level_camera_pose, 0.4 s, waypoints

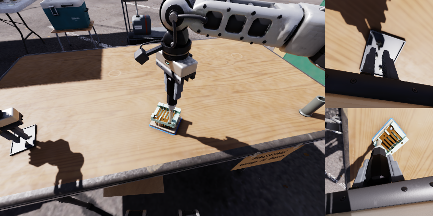R 32 287 316, 1 100 0, -56 1 83, 34. L -533 468 257, 0 100 -1, -83 0 -56, 15. Base. Head 0 49. Camera 502, 0 75 66, 100 0 0
R508572329501600500444501583034 L367617314500600499417500444015 B500500500 E500500

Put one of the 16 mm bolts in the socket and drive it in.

R508562329501600500444501583000 L367622314500600499417500445015
